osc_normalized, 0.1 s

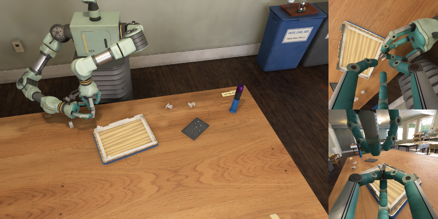R 505 -18 152, 30 95 -3, 78 -26 -57, 8, tips 0 -13 145, 10 6 144, -9 6 144. L 502 -1 223, 0 1 -100, -27 -96 -1, 29, tips 0 23 147, 20 -11 147, -20 -11 147. Base. Camera 1437 295 1165, -68 6 -73, 7 100 2

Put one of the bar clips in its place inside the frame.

[0.001, 0.006, 0.001, 0.000, 0.000, 0.000, 1.00, 0.000, 0.000, 0.000, 0.000, 0.000, 0.000, -0.001, 0.007, 0.001, 0.000, 0.000, 0.000, -0.001, 0.000, -0.011, 0.58, 0.000, 0.000, 0.000, 0.000, 0.000, 0.000, 0.000, 0.000, 0.000, 0.000, 0.000, 0.000]
